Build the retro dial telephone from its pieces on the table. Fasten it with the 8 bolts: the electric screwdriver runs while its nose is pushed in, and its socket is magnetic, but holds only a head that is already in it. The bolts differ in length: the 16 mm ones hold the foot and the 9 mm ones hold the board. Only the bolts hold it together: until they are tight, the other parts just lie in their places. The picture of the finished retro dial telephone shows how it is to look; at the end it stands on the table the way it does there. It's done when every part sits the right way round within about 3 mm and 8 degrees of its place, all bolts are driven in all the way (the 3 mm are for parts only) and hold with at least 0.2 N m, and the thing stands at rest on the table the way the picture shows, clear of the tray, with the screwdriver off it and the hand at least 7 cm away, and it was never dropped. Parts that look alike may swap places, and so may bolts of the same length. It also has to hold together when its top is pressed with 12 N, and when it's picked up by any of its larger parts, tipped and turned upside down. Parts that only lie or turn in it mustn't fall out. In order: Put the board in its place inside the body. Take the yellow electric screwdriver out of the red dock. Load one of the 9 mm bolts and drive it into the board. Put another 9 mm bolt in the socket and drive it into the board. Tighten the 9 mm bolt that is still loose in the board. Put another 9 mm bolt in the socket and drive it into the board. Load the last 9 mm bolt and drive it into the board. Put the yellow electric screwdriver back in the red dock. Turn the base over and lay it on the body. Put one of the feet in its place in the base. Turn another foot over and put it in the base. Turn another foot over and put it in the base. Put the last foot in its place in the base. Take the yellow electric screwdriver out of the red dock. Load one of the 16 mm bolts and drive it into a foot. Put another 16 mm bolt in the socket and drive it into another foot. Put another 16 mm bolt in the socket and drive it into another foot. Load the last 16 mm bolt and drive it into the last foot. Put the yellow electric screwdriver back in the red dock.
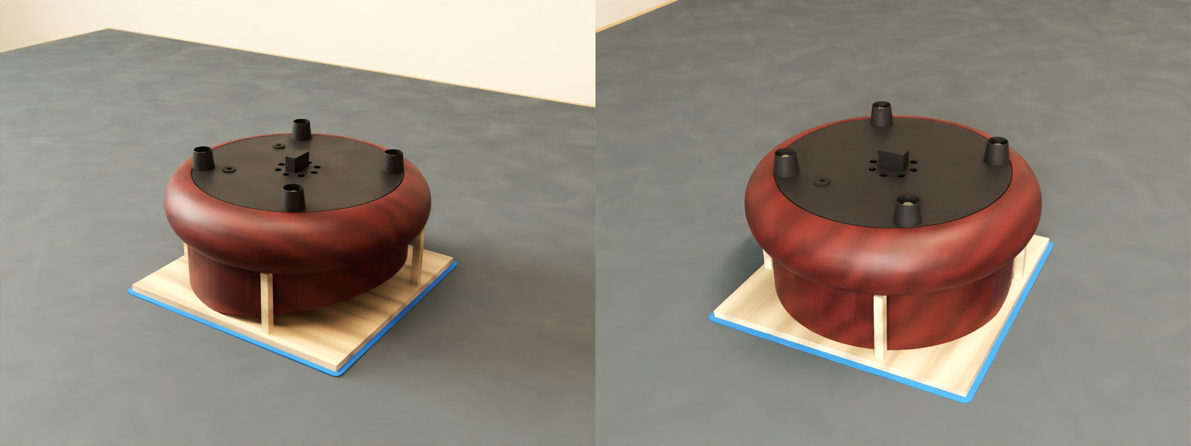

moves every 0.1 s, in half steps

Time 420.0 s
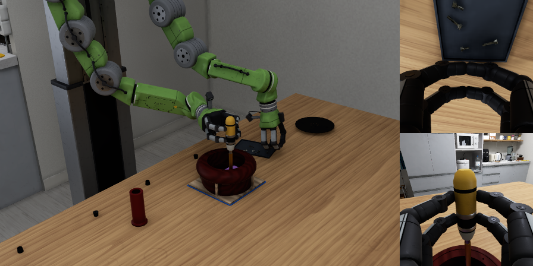C525 R517661602544499410410500456022t518480645i518518645m482519645r482481645e418633658 L561706660517598491547499588000t518505630i518494630m482494630r482506630e487629708

R498500499i499461477m499461478r499541475
Ri499461477m499461478r499541475
R497500501i499461477m499461478r499541475
R497500501i499461477m499461478r499541475
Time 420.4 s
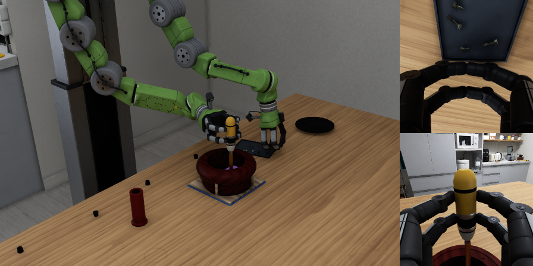C525 R517662602544499410410500456022t518480645i518518645m482519645r482481645e418633658 L561706660517598491547499588000t518505630i518494630m482494630r482506630e487629708

R497500501i499461477m499461478r499541475
R497500501i499461477m499461478r499541475
R497500501i499461477m499461478r499541475
R497500501i499461477m499461478r499541475
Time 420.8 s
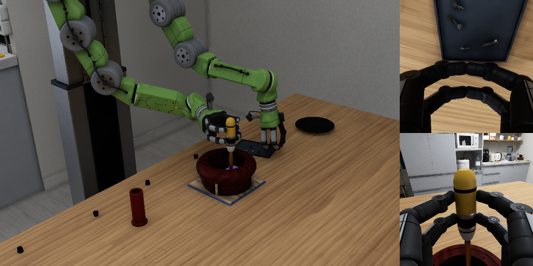C525 R517662602544499410410500456022t518480645i518518645m482519645r482481645e419633658 L561706660517598491547499588000t518505630i518494630m482494630r482506630e487629708

Ri499461477m499461478r499541475
Rt501528485i499461477m499461477r499541475
Ri499461477m499461478r499541475
Ri499461477m499461478r499541475
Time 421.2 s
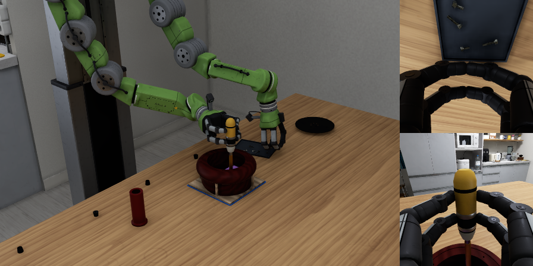C525 R517663602544499410410500456022t519481645i518519645m482519645r482481645e419633658 L561706660517598492547499588000t518505630i518494630m482494630r482506630e487629708

Rt500528486i499461477m499461477r499541475
Ri499460476m499460477r499541475
Ri499460476m499460477r499541475
Ri499460477m499460477r499541475
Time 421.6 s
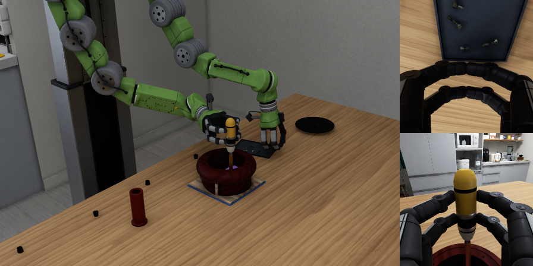C525 R517663602544499410410500456022t519481645i518519645m482519645r482481645e419633658 L561706660517598492547499588000t518505630i518494630m482494630r482506630e487630709

Ri499460477m499460477r499541475
Ri499460477m499460477r499541475
Ri499460476m499460477r499541475
Ri499460476m499460477r499541475
Ri499460476m499460477r499541475
Ri499460476m499460477r499541475
Ri499460476m499460477r499541475
